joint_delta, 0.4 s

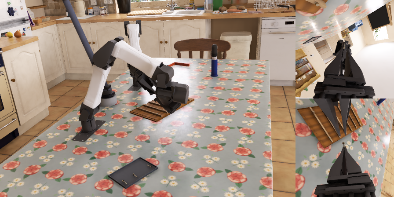R joints 0 25 94 67 41 33, 381 -156 878, -7 76 -65, 61 54 57, 2. L joints 66 15 119 -24 116 -27, 346 -121 886, 74 -60 -30, 64 52 56, 12. Camera 767 -1321 1389, -34 86 -38, 94 34 -7

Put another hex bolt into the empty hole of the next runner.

R513496507499486517498
